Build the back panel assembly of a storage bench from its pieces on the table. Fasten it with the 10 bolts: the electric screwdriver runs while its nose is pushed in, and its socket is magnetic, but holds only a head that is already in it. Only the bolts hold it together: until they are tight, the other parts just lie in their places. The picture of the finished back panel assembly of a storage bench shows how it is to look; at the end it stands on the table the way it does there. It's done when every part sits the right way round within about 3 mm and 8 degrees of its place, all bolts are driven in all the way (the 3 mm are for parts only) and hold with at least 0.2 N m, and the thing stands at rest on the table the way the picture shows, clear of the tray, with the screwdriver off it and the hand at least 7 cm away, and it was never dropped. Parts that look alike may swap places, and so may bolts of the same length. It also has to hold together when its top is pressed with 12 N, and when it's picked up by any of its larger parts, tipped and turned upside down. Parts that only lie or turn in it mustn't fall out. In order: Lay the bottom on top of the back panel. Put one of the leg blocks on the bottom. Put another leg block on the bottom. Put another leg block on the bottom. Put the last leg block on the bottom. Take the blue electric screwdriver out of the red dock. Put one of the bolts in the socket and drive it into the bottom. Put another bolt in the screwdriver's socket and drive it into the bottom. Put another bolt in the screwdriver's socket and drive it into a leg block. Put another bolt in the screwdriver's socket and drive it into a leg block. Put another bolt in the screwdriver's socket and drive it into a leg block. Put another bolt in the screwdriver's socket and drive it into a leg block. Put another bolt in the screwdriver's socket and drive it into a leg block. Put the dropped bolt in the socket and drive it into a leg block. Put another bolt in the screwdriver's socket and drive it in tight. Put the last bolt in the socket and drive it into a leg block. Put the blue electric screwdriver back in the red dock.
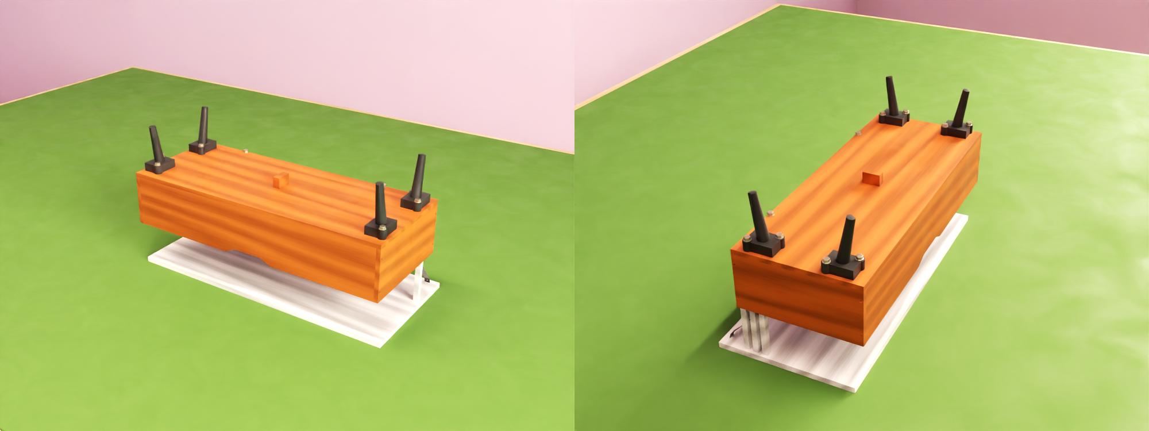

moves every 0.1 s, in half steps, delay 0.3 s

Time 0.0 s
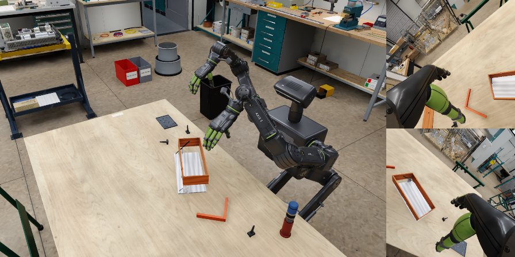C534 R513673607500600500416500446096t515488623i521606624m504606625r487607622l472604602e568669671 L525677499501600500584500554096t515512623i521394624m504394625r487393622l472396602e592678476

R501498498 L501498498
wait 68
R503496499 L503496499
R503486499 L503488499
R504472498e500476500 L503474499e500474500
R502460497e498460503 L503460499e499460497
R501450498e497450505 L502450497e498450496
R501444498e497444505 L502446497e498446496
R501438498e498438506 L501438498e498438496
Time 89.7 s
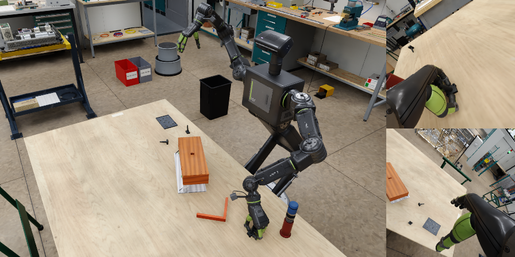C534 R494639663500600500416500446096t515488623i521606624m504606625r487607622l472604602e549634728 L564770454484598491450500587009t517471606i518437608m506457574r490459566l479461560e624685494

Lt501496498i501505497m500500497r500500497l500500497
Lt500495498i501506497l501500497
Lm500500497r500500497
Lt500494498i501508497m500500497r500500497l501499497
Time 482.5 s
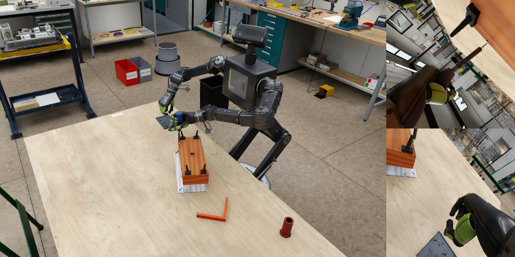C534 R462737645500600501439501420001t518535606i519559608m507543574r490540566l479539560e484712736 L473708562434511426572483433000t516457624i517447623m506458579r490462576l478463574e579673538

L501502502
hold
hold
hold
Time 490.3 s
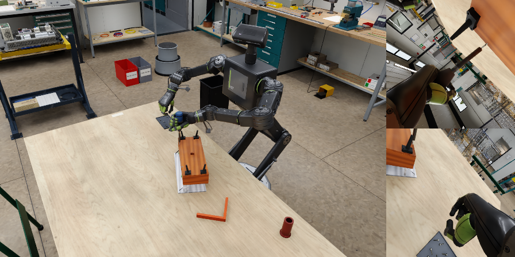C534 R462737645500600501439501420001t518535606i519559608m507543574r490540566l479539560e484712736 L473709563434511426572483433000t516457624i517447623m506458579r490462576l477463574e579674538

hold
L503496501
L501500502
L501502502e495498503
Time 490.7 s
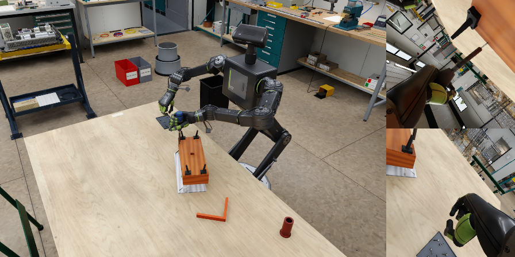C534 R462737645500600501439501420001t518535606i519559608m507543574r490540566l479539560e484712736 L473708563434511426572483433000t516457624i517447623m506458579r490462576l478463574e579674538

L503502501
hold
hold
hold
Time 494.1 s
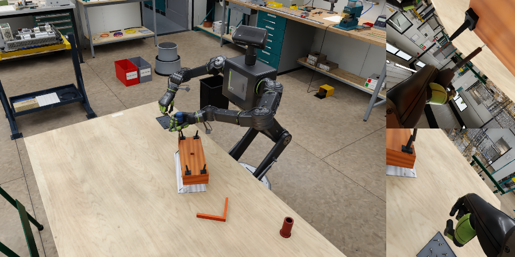C534 R462737645500600501439501420001t518535606i519559608m507543574r490540566l479539560e484713736 L473709563434511426572483433000t516457624i517447623m506458579r490462576l478463574e578674538

L502502499
L503502501
L503504501
L503506501
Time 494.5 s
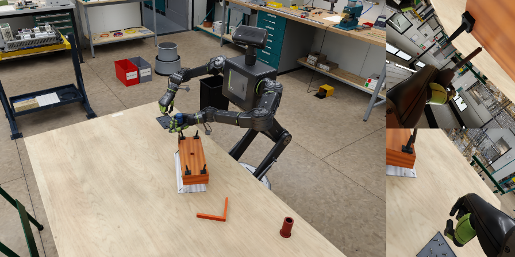C534 R462737645500600501439501420001t518535606i519559608m507543574r490540566l479539560e484713736 L473711563434510426572483433000t516457624i517447623m506458579r490462576l477463574e578676538

L503506501
L503506501
hold
L503506501
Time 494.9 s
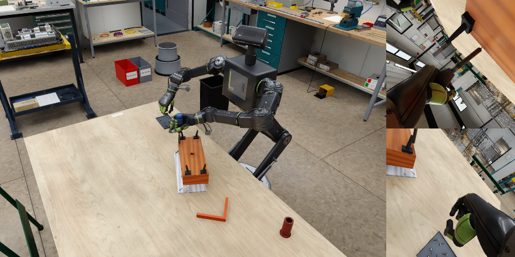C534 R462737645500600501439501420001t518535606i519559608m507543574r490540566l479539560e484713736 L473711563434511426572483433000t516457624i517447623m506458579r490462576l477463574e578676538

hold
hold
hold
hold
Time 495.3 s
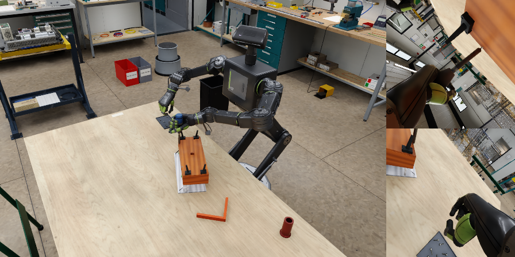C534 R462737645500600501439501420001t518535606i519559608m507543574r490540566l479539560e484713736 L473712563434511426572483433000t516457624i517447623m506458579r490462576l477463574e578676538

hold
hold
hold
hold
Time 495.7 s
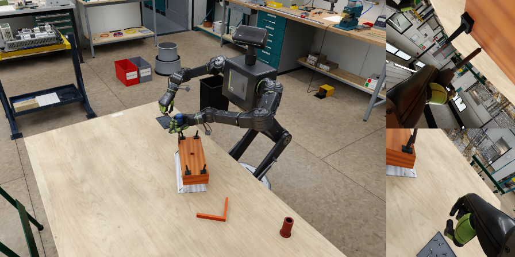C534 R462737645500600501439501420001t518535606i519559608m507543574r490540566l479539560e484713736 L473712563434511426572483433000t516457624i517447623m506458579r490462576l477463574e578676538

hold
hold
hold
hold
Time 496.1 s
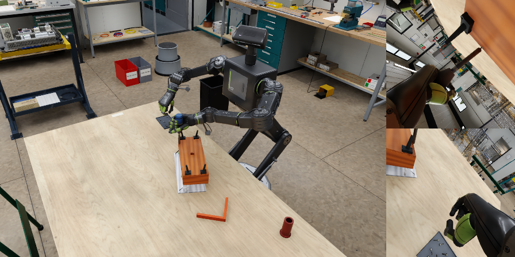C534 R462737645500600501440501420001t518535606i519559608m507543574r490540566l479539560e484713736 L473712563434511426572483433000t516457624i517447623m506458579r490462576l477463574e578676538

L503506501
hold
L505506501
hold
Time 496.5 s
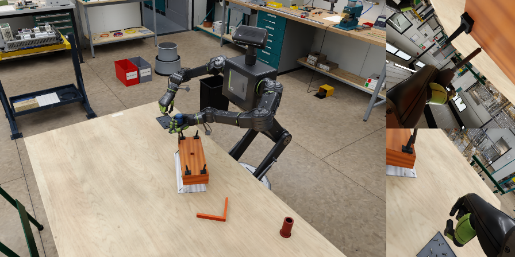C534 R462737645500600501440501420001t518535606i519559608m507543574r490540566l479539560e484713736 L473712563434511426572483433000t516457624i517447623m506458579r490462576l477463574e578676538

hold
hold
hold
L503506501
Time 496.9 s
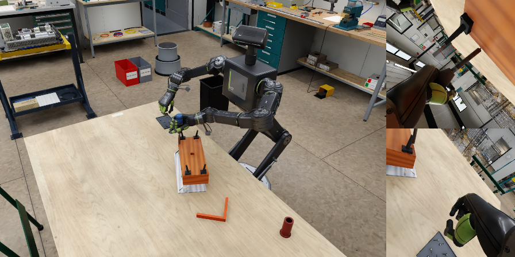C534 R462737645500600501439501420001t518535606i519559608m507543574r490540566l479539560e484713736 L473712563434511426572484433000t516457624i517447623m506458579r490462576l477463574e578676538

hold
L503506501
hold
hold
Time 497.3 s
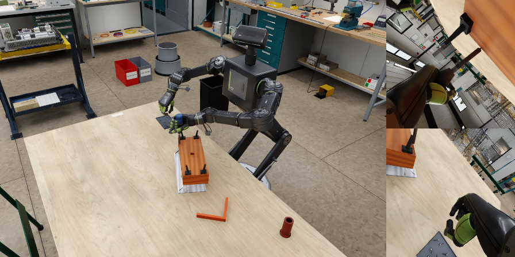C534 R462737645500600501439501420001t518535606i519559608m507543574r490540566l479539560e484713736 L473712563434511426572484433000t516457624i517447623m506458579r490462576l477463574e578676538

L503506501
hold
hold
L504506502
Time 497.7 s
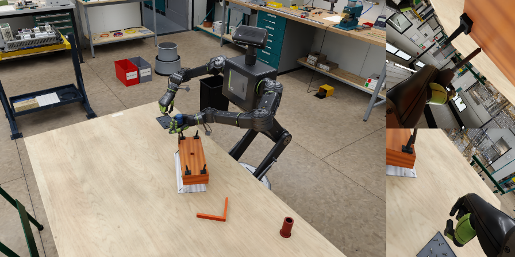C534 R462737645500600501439501420001t518535606i519559608m507543574r490540566l479539560e484713736 L473712563434511426572484433000t516457624i517447623m506458579r490462576l477463574e578676538

hold
L503506501
hold
L504506502
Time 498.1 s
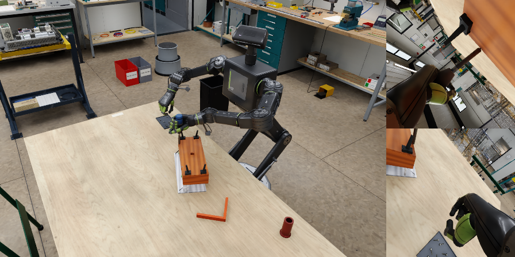C534 R462737645500600501439501420001t518535606i519559608m507543574r490540566l479539560e484713736 L473713563434511426572484433000t516457624i517447623m506458579r490462576l477463574e578677538

hold
hold
hold
L503506501
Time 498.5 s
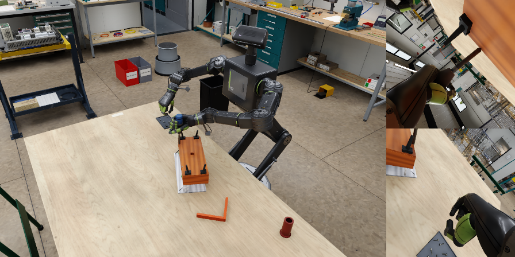C534 R462737645500600501439501420001t518535606i519559608m507543574r490540566l479539560e484713736 L473713563434511426572484433000t516457624i517447623m506458579r490462576l477463574e578677538

hold
hold
hold
L503506501
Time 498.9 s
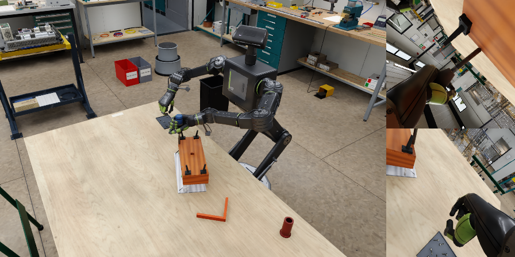C534 R462737645500600501439501420001t518535606i519559608m507543574r490540566l479539560e484713736 L473713563434511426572484433000t516457624i517447623m506458579r490462576l477463574e578677538

hold
hold
L503506501
hold
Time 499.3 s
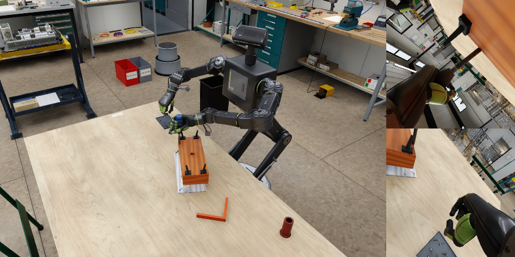C534 R462737645500600501439501420001t518535606i519559608m507543574r490540566l479539560e484713736 L473713563434512426572484433000t516457624i517447623m506458579r490462576l477463574e578677538

hold
hold
L504506502
hold
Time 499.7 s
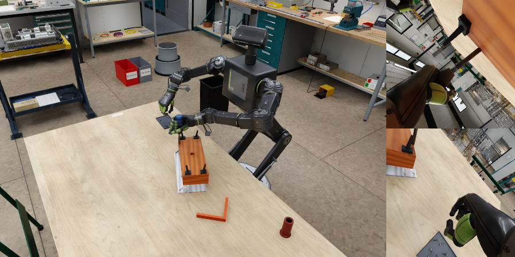C534 R462737645500600501439501420001t518535606i519559608m507543574r490540566l479539560e484713736 L473713563434512426572484433000t516457624i517447623m506458579r490462576l477463574e578677538

L504506502
hold
L504506502
hold
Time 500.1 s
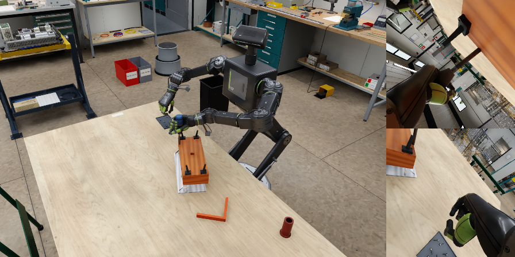C534 R462737645500600501439501420001t518535606i519559608m507543574r490540566l479539560e484713736 L473713563434511426573484433000t516457624i517447623m506458579r490462576l477464573e578677538

hold
hold
hold
hold
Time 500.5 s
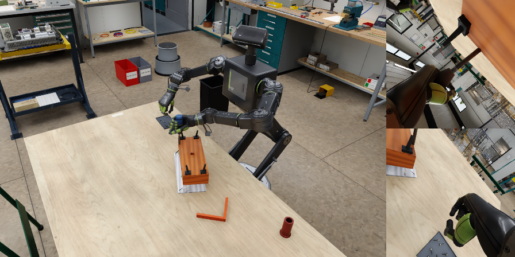C534 R462737645500600501439501420001t518535606i519559608m507543574r490540566l479539560e484713736 L473713563434511426572483433000t516457624i517447623m506458579r490462576l477464573e578677538

hold
hold
hold
hold
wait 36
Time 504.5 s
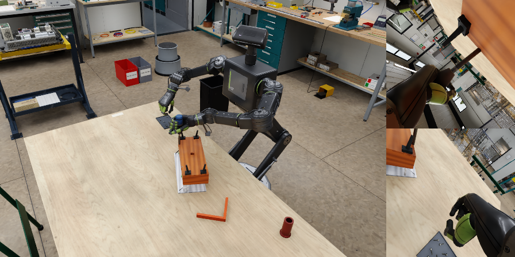C534 R462737645500600501439501420001t518535606i519559608m507543574r490540566l479539560e484713736 L473713563434511426572484433000t516457624i517447623m506458579r490462576l477464573e578677538

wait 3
R499500503 L504504502
R497504507498494501500 L504502502
R496508512498490501500 L504500502
R493512519498486501500 L503498501
R491518524497480502500 L504498500503500501500
R489524528497476502500 L504498495507498500500
R486526532497476502500 L504500491512498500500
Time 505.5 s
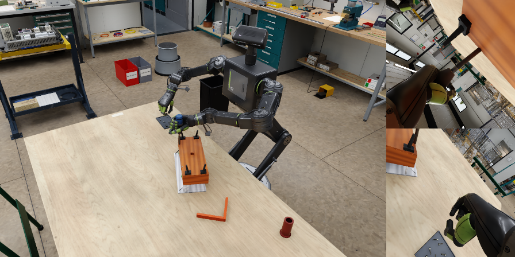C534 R461738646500600500443500418001t518535606i519559608m507543574r490540566l479539560e485712738 L473713563434511426572483433000t516457624i517447623m506458579r490462576l477464573e578677538

R486526532497474502500 L505502485519498500500
R488528531497474502500 L505506481524496502500
R490530530496476500500 L504508476529496501500
R490530530496478500500 L504510476531498500500e520508495
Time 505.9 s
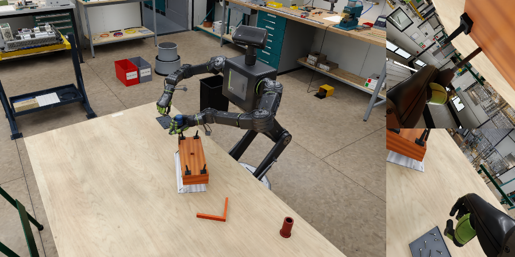C534 R457744653498600498460497409001t518535606i519559608m507543574r490540566l479539560e489708749 L473713561435516426573488433000t516457624i517447623m506458579r490462576l477464573e580678537

R490530525497480502500 L503510477531498500500
R491528520497484502500 L505510481527496502500
R495526515498488501500 L505508485523496500500
R499520510500492500500 L505504492516498500500
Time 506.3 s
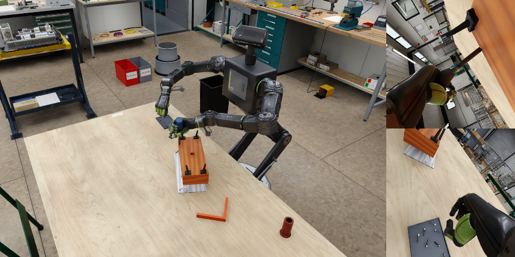C534 R455750658498600495475494403001t518535606i519559608m507543574r490540566l479539560e492706753 L474716557436529429575500433000t516457624i517447623m506458579r490462576l477464573e584679536

R500518504 L503500498510500501500
R501512502 L503496501
L503490501
L503486501503498501500
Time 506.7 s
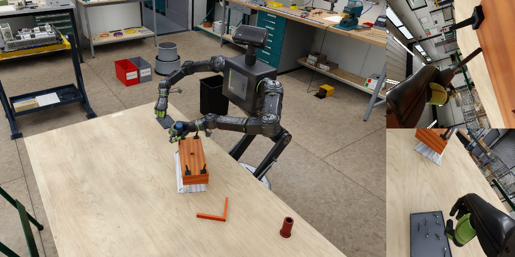C534 R453757662499600493485493401001t518535606i519559608m507543574r490540566l479539560e493706754 L474719553437540433576512436000t516457624i517447623m506458579r490462576l477464573e588682535

L504486500
hold
hold
L502496499
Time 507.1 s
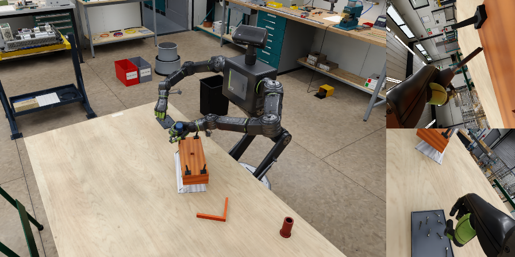C534 R453758662498600493485493401001t518535606i519559608m507543574r490540566l479539560e493707754 L474718553437541434576513436000t516457624i517447623m506458579r490462576l477464573e588681535

hold
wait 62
R503506501
R502522499
R502534499
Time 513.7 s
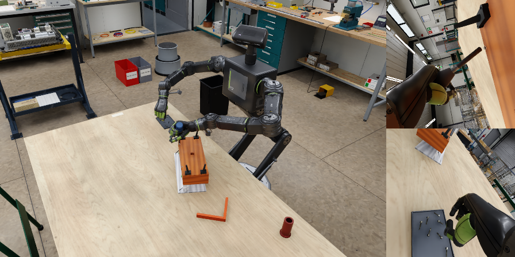C534 R453758662498600493485493401001t518535606i519559608m507543574r490540566l479539560e493707754 L474717552438541433576513437000t516457624i517447623m506458579r490462576l477464573e588681535

R503536501497498499500
R503530501
R502524499
R502514499
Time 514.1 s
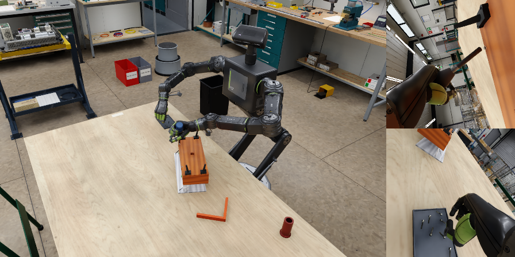C534 R453764662499600493485493401001t518535606i519559608m507543574r490540566l479539560e494710753 L474717552438541433576513437000t516457624i517447623m506458579r490462576l477464573e588681535

hold
hold
hold
hold
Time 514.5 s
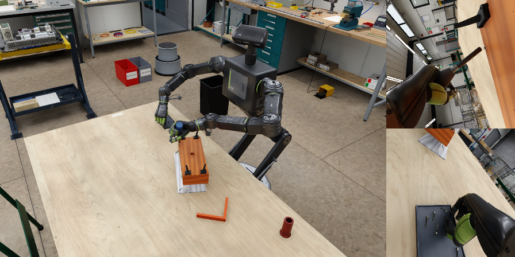C534 R453768661499600492486492401001t518535606i519559608m507543574r490540566l479539560e494711752 L474717552438541433576513437000t516457624i517447623m506458579r490462576l477464573e588681535

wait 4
R501500502
hold
R502500499
R502500499
R503502501
hold
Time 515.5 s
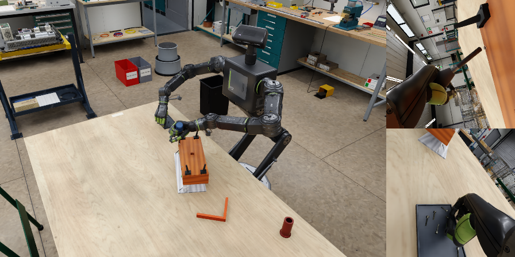C534 R453769662499600492486492401001t518535606i519559608m507543574r490540566l479539560e495711752 L474717552438541433576513437000t516457624i517447623m506458579r490462576l477464573e588681535

R503502501
Rt499499501
hold
R503500501
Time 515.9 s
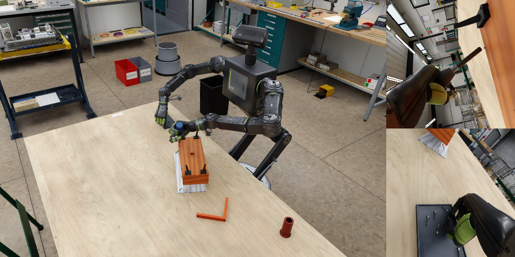C534 R453769662499600492486492401001t518535606i519559608m507543574r490540566l479539560e495712752 L474717552438541433576513437000t516457624i517447623m506458579r490462576l477464573e588681535

hold
Rt500504501i500495500
Rt500504500
Ri500495500
Ri501495500
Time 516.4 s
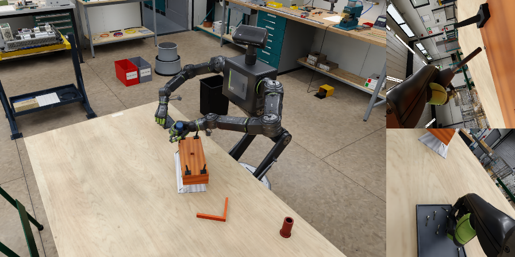C534 R453769661499600492486492401001t517535606i519559608m507543574r490540566l479539560e495712752 L474717552438541433576513437000t516457624i517447623m506458579r490462576l477464573e588681535

Rt500502500
Rt500503500
Rt500500499i500499499
Rt500502498i500497498m500500498r500500498l500501498
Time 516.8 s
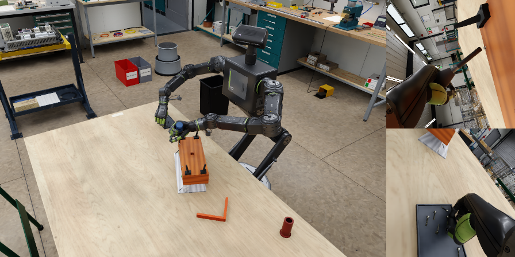C534 R453769661499600492486492401000t517539606i519554608m507543574r490540566l479539560e495712752 L474717552438541433576513437000t516457624i517447623m506458579r490462576l477464573e588681535

Rt501503497i501495497m500500497r500500497l500500497
Rm500500497
Rm500500497r500500497l501500497
Rt500503499i500497498m500500497r500500497
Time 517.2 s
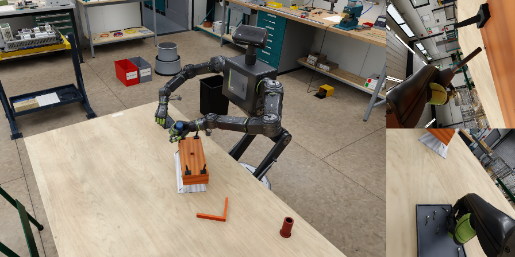C534 R453769661499600492486492401000t517539606i519553608m507543574r490540566l479539559e495712752 L474717552438541433576513437000t516457624i517447623m506458579r490462576l477464573e588681535

Rm500500497l500501498
Rm500500497r500500497l500501498e510522497
Rt501503499m500500497r500501498
Rm500501498
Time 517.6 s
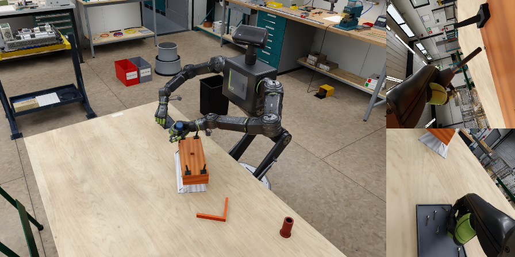C534 R453769662499600492486492401000t518539605i520552608m507544570r490540562l479539556e495712752 L474717552438541433576513437000t516457624i517447623m506458579r490462576l477464573e588681535

Rr500501499l500501499
Rr499501499
hold
hold
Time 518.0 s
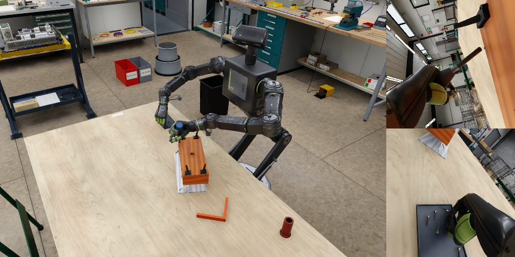C534 R453769662499600492486492401000t517539605i519552608m507544566r490541559l479540554e496714752 L474717552438541433576513437000t516457624i517447623m506458579r490462576l477464573e588681535

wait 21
R502484499500502500500 L502482499e497480499
R503466498501502497500 L501462502
R505458492495508484500i501496498 L502442515498502501500
R508460486487516471500t501504499m500500499r500501499l500500499 L505428532499502505500
R511470484483520461500m500500498r500501498 L509432553496504509500
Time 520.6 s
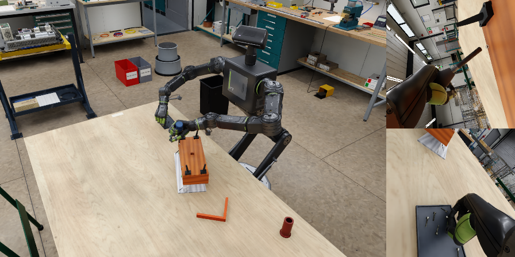C534 R453768661500600492485492401000t518539606i519552608m507544566r490542559l479541553e496714752 L474715552438541433576513437000t516457624i517447623m506458579r490462576l477464573e588680535

R513476483481520458500 L510444574494504513500
R514480480477520458500m500500498r500501498l500501499 L510458585493504516500e467502508
R514482480475522459500 L512468589493506519500
R516484481473522460500 L513476590493506519500e453514515
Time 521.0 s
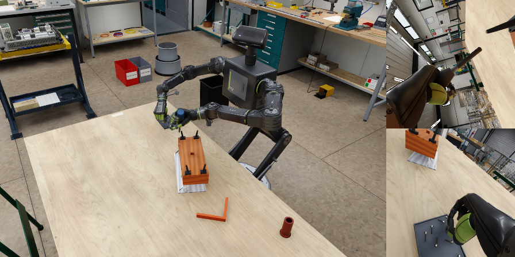C534 R456760658521596482471488405000t518540606i520552608m507545565r490542557l478541552e495714751 L475701561434535434574516434000t516457624i517447623m506458579r490462576l477464573e588673535

R520484479472522461500e520528502 L513484595493506519500
R520484479471522464500 L512490593493506519500e437524527
R523486477468520463500 L512504596492504517500
R520480479466520467500 L508502594493504519500
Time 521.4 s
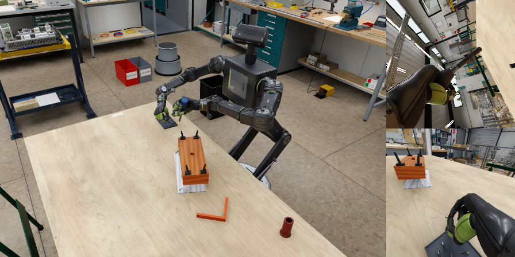C534 R460755652546577455449482416000t518540606i520552608m507545563r490543556l478542551e498718751 L476694584426519435567523430000t516457624i517447623m506458579r490462576l477464573e576677539

R523484477467522469500 L507520592493506516500e430542547
R527482474465522470500e550544490 L502530588493506516500
R528478473465520472500 L499536583493504516500
R525478476469518477500 L492540568494502513500
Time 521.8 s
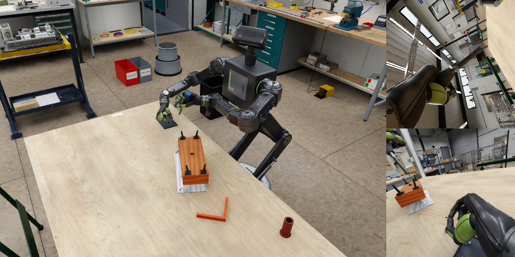C534 R465751646554549431431479431000t518540606i520552608m507545563r490543556l478542551e506728751 L478696605422505438561527426000t516457624i517447623m506458579r490462576l477464573e561685548

R524478478474514481500 L486548550497502507500
R520472483482508490500 L485536530499502503500
R516474488493504497500 L489528513
R510482494 L496514505e494502509
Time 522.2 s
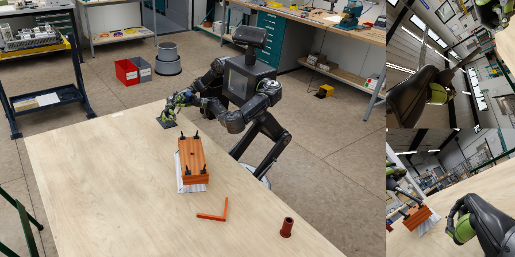C534 R470746641550523417419478445000t518540606i520552608m507545563r490543556l478542551e515735748 L476704619421495439557529423000t516457624i517447623m506458579r490462576l477464573e551694557

R506492499500500500500
hold
hold
L502496499
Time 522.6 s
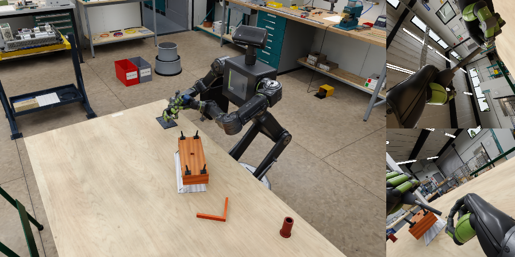C534 R472742638548517414417478449000t518540606i520552608m507545563r490543556l478542551e519738748 L474709622420494440556529423000t516457624i517447623m506458579r490462576l477464573e549699562

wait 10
L503496498500500500500
Rt500504498
hold
L503498501
hold
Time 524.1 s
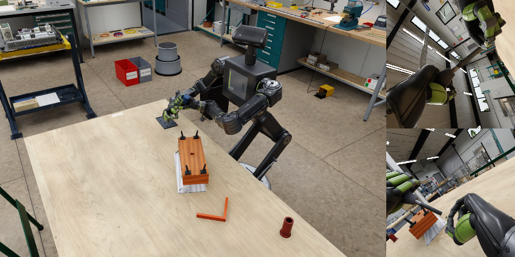C534 R472742639549517414417478449000t518540606i520552608m507545563r490543556l478542551e519738748 L473709622420494440556529423000t516457624i517447623m506458579r490462576l477464573e548698562

hold
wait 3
R501494497
R502490496
R502490496
